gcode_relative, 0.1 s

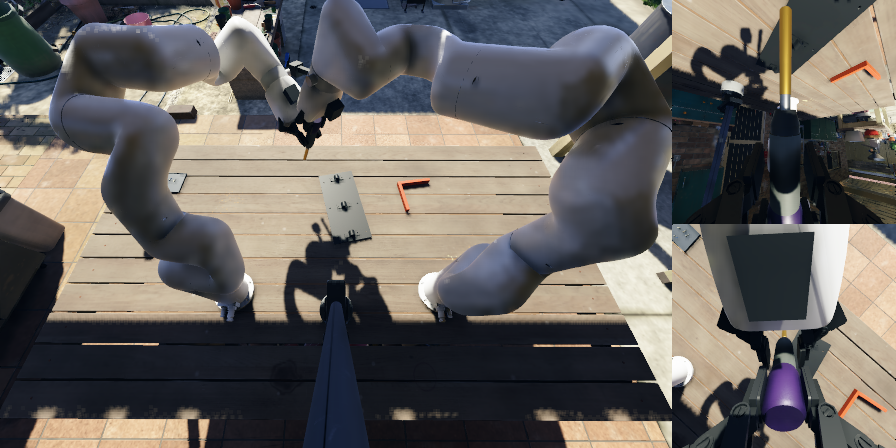R 432 59 354, 25 26 -93, 66 -75 -3, 34. L 453 82 294, -58 -54 -61, 69 -72 -2, 42. Camera -97 0 788, 46 0 -89, 0 -100 0

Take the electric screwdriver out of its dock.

T1 G91 G1 X0.0 Y0.0 Z0.0 A0.0 B0.0 C0.0 S0.0
T2 G91 G1 X0.0 Y0.0 Z0.0 A0.0 B0.0 C0.0 S47.2
